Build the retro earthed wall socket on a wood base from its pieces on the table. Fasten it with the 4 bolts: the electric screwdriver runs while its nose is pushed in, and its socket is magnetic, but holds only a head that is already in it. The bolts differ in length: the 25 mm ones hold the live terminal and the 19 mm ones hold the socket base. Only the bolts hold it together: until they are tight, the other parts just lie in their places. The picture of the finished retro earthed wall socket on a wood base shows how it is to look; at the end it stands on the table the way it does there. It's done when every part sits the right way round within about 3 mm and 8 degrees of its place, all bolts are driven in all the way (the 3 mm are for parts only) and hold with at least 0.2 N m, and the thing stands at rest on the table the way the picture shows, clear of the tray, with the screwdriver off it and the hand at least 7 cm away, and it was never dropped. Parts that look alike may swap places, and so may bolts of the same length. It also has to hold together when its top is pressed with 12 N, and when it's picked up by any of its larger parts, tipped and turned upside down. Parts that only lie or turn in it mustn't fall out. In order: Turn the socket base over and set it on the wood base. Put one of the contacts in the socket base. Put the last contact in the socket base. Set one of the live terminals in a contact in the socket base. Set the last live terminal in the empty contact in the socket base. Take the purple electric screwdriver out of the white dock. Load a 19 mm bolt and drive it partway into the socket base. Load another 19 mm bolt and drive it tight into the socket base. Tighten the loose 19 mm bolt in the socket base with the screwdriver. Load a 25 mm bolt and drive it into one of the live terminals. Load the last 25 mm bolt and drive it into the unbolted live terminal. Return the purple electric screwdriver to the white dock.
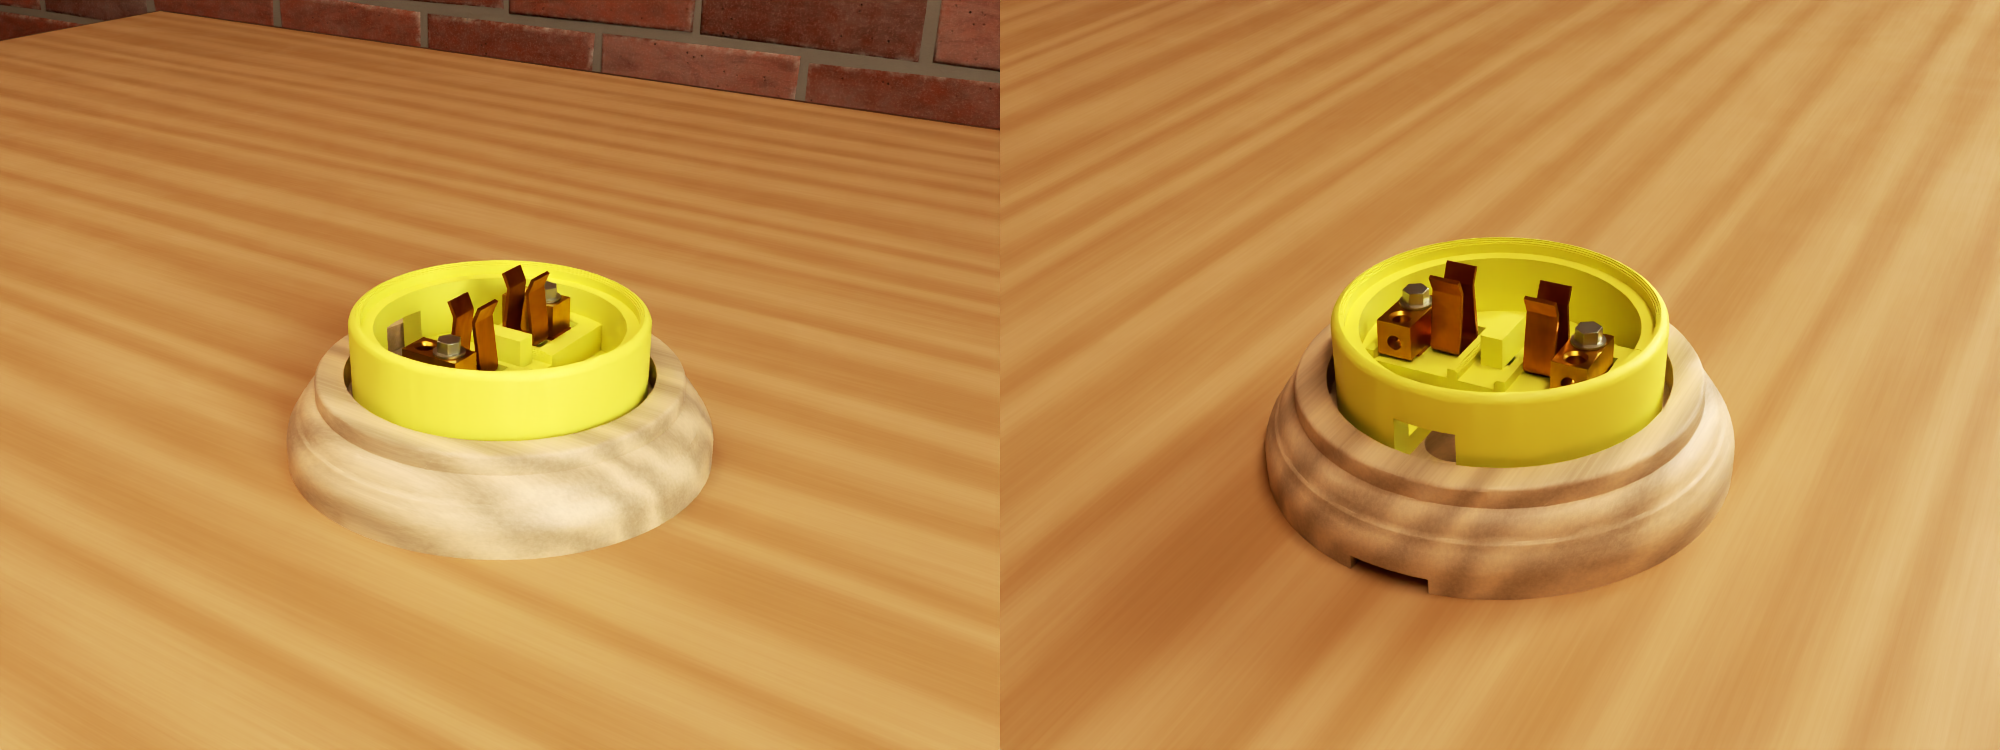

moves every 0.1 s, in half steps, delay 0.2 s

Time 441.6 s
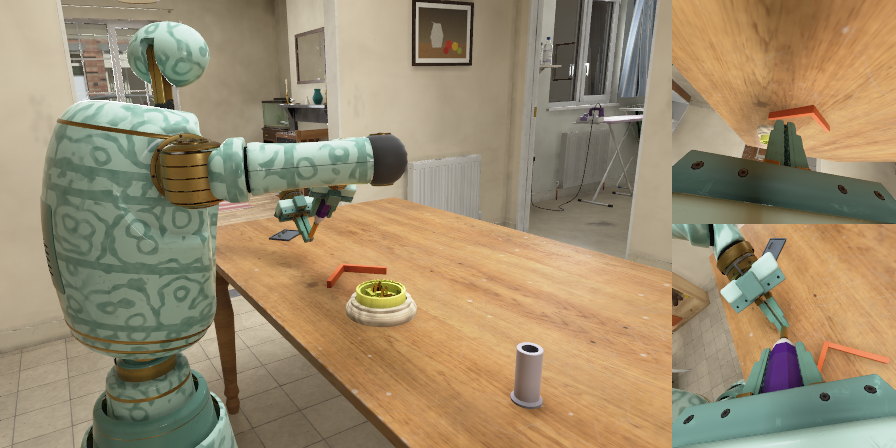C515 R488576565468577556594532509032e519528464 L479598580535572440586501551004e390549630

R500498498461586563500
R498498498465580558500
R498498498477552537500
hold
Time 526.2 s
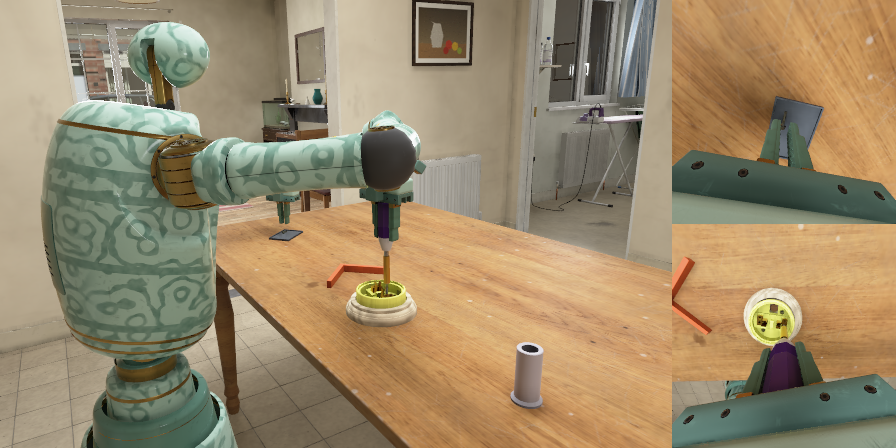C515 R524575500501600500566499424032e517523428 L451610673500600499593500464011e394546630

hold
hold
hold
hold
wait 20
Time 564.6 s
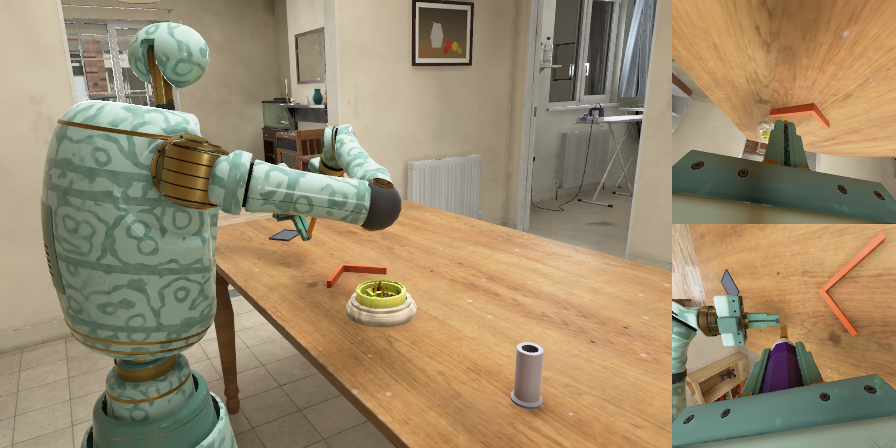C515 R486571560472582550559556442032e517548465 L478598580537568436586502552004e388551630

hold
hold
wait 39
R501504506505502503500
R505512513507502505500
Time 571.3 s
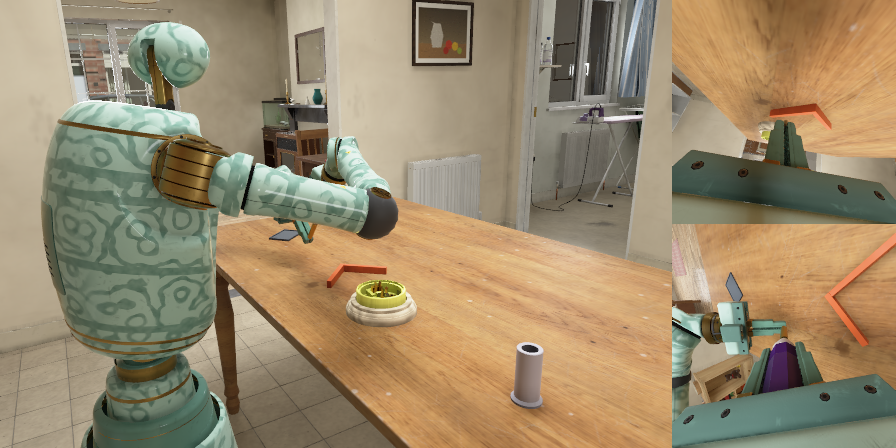C515 R487576565470578554557560445032e515553466 L479598580537568437586501552004e389551630

hold
hold
hold
hold
hold
hold
R500496498
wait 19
L500500500500500500514
L500500500500500500509
hold
hold
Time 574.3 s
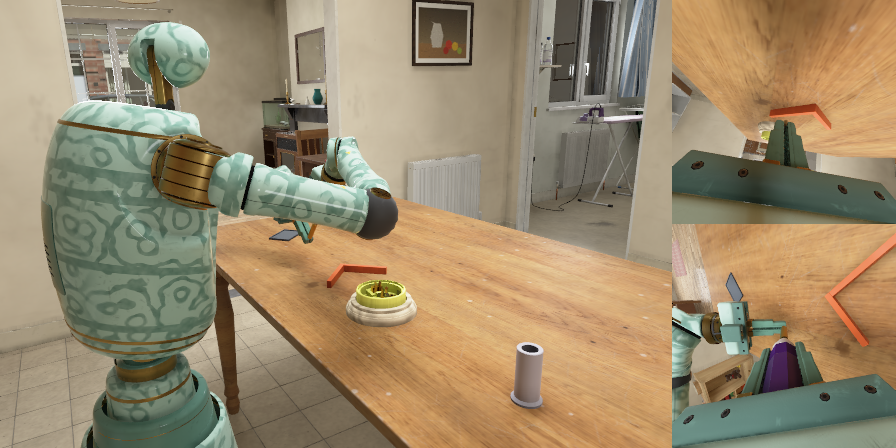C515 R487576565470578555558561445032e515553466 L479598580537568436586502552018e389552630

L498496500
L493488507
R499496496 L485480517504502499500
R504488489 L471474530518510500500
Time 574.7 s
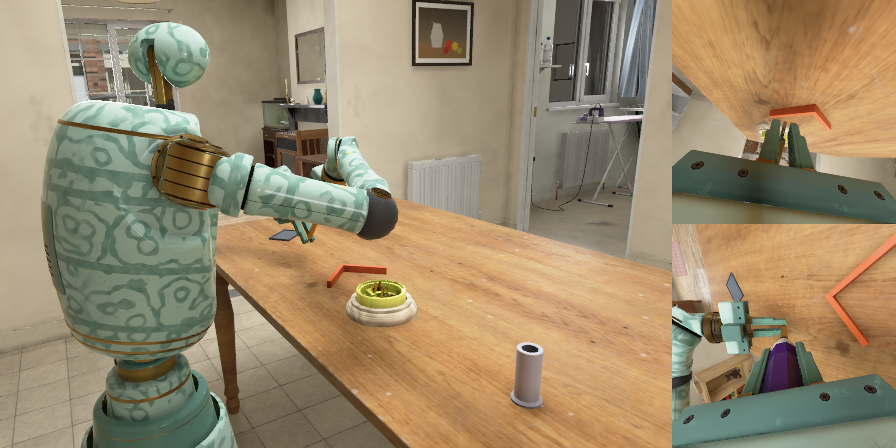C515 R487576565470578555557561445032e515553466 L478598580537568436586502552013e389551630

R513480475495500497500 L456472537533518502500
R528478454486500493500 L445478540545528503500
R538480433480500490500 L438484539554536504500
R548480421475500487500 L436488539558542507500
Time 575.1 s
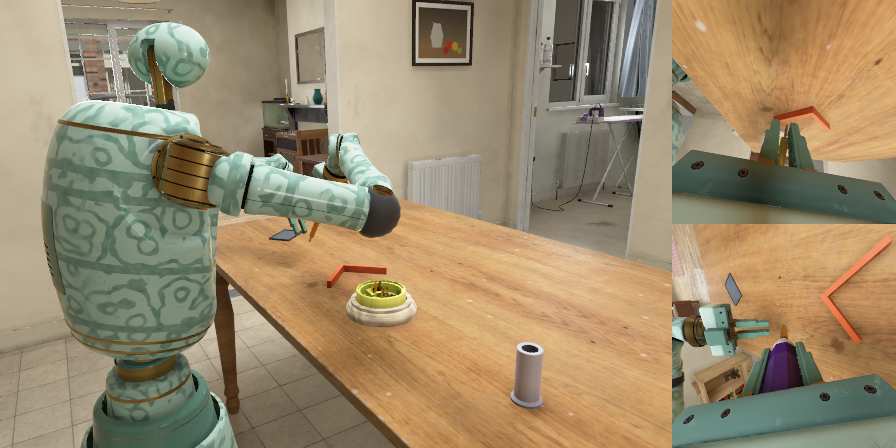C515 R490573560472581551559557443032e517549463 L470593588530580448591493541013e384544632

R553480416470500483500 L436488539557544511500
R554480412470500482500 L437488541556544515500
R553482410468500482500 L439490541553544518500
R555484408468500484500 L450490534542538518500
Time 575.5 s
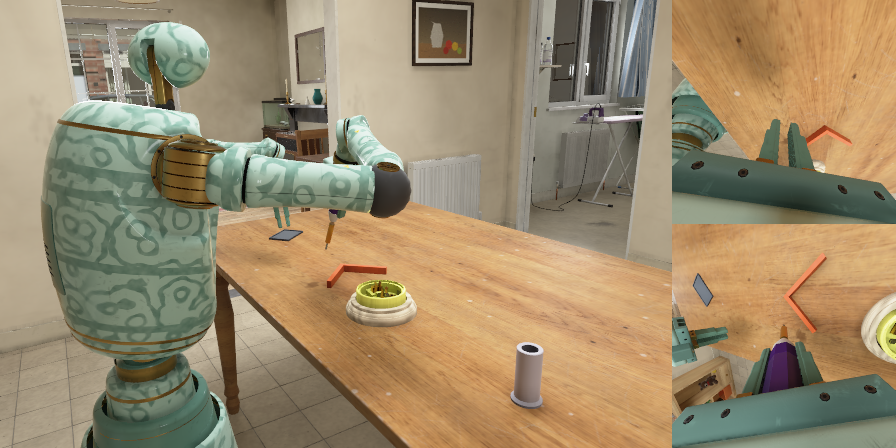C515 R500570543482592535564538433032e520537454 L457591595513597477599489507013e383538633

R557486409468500484500 L464492525529528515500
R559490407468500482500 L480496514518516509500
R554494412468500482500 L491498504
R540510433475500487500
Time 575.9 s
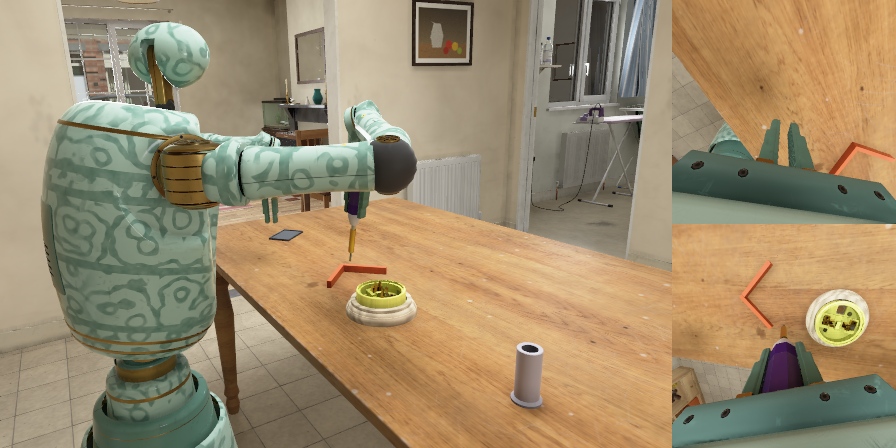C515 R510568527492598516567517428032e520528448 L450589600501600497599498486013e384535633

R526524456484500491500
R514532479491500496500
R504528491
R500516498
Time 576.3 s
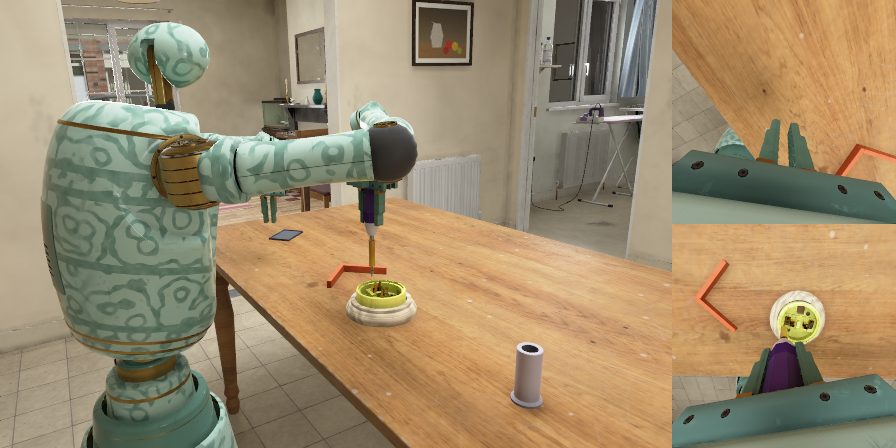C515 R518572514500600500568500427032e520523442 L449589600500600499599500485013e384534633

hold
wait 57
R500498500
R500502498500500498500
R500506498
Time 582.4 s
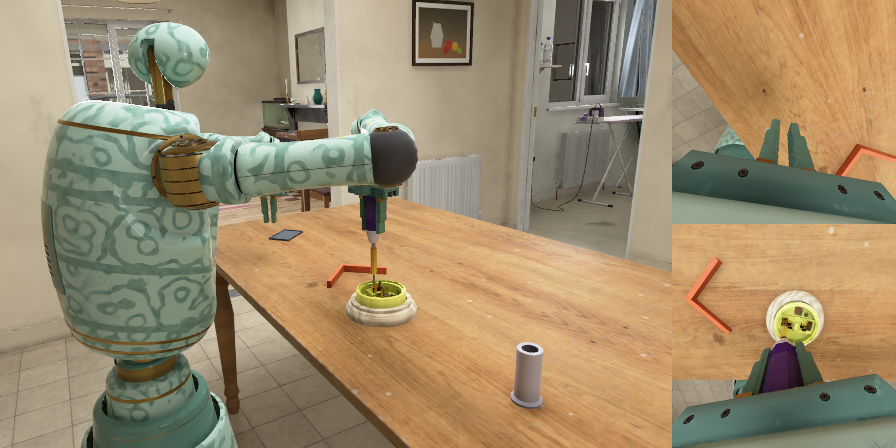C515 R518574514500600500568500427032e520524442 L449589600500600499599500485013e384534633

R500508498
R498506498
hold
hold
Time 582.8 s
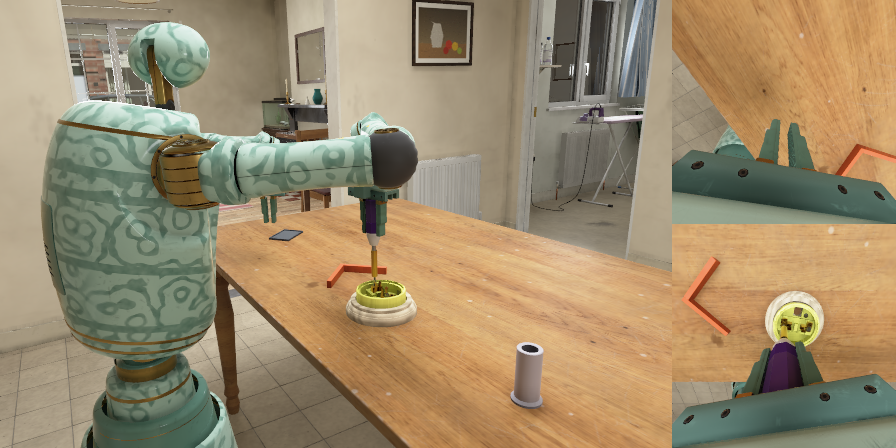C515 R519576514501600500568499427032e520525441 L449589600500600499599500485013e384534633

hold
R500496500
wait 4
R500500502
R501504504
R501508504
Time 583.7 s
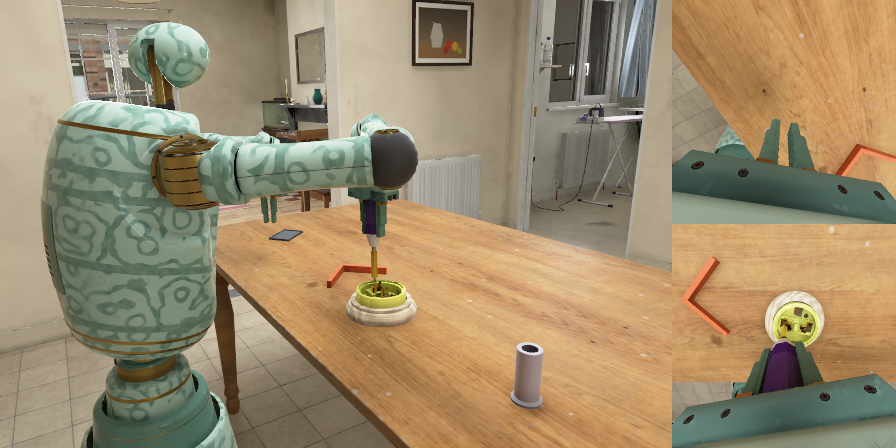C515 R519576514501600500568499427032e520525442 L449589600500600499599500485013e384534633

R500506502
hold
R500498498
hold
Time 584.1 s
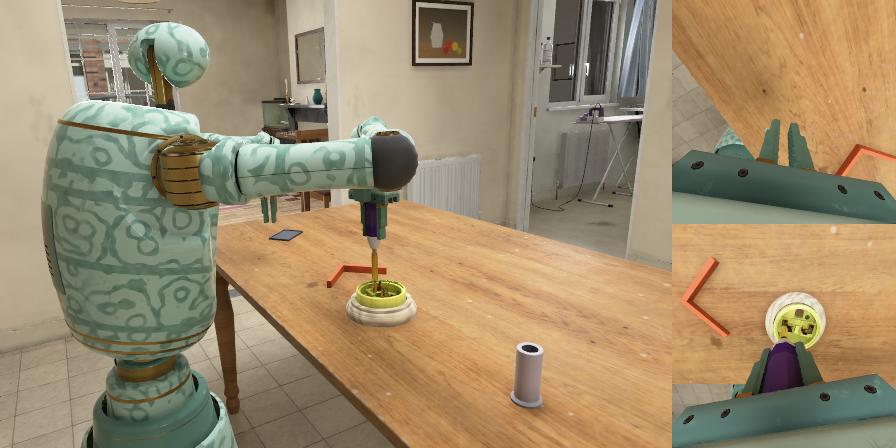C515 R519578515501600500568499427032e520526442 L449589600500600499599500485013e384534633

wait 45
R498498498
R498502498
R498504498
R498506498
R498504498
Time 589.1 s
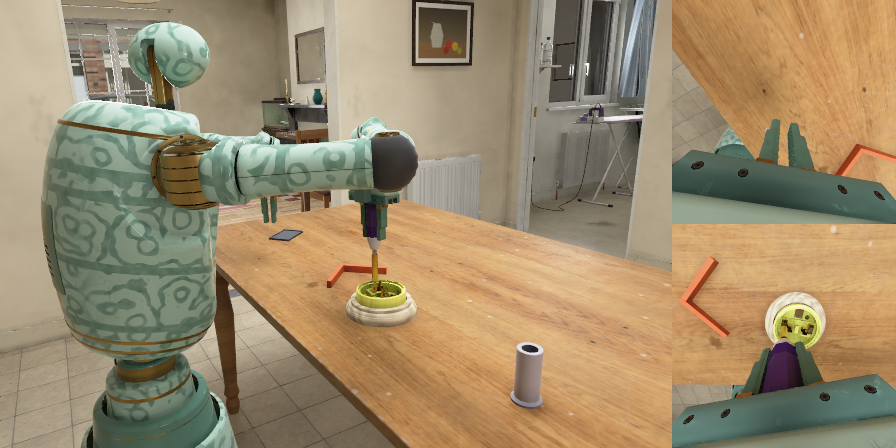C515 R519579514501600500568499427032e520526442 L449589600500600499599500485013e384534633

R498504500
R498504500
R498506500
R498506498
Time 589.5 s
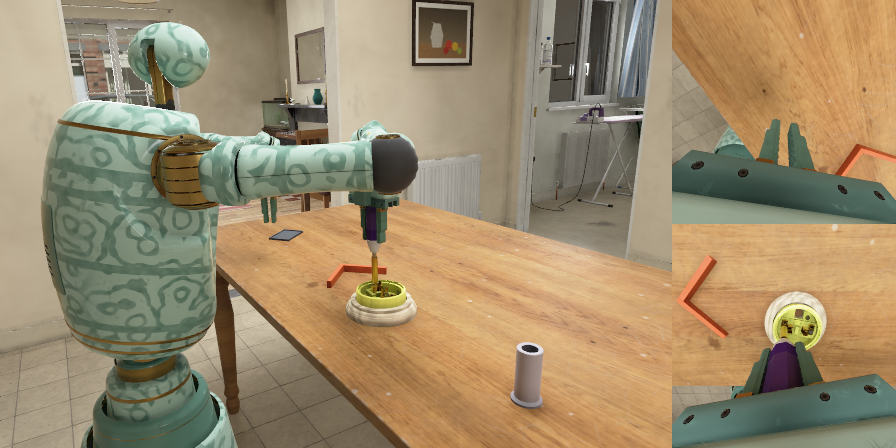C515 R519580515501600500568499427032e520527442 L449589600500600499599500485013e384534633

hold
R500506498
hold
hold
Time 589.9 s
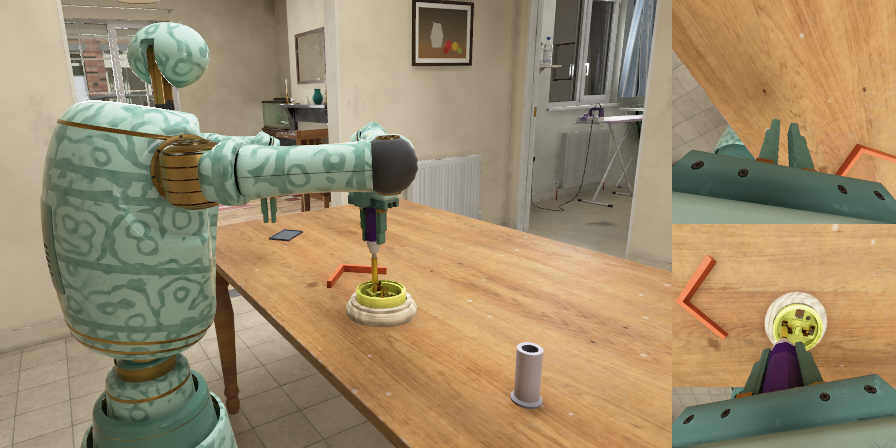C515 R519581514502600500568499427032e520527442 L449589600500600499599500485013e384534633

R498506498
hold
hold
R500506498
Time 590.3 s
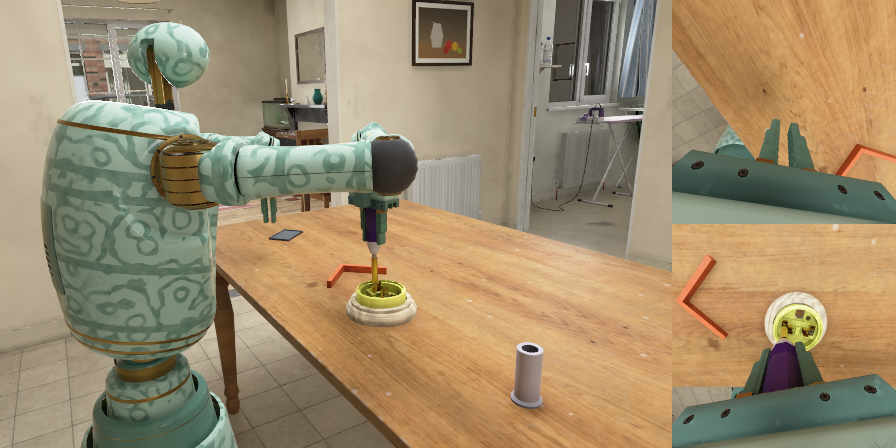C515 R519581514502600500568499427032e520528442 L449589600500600499599500485013e384534633

hold
R500508498
hold
hold
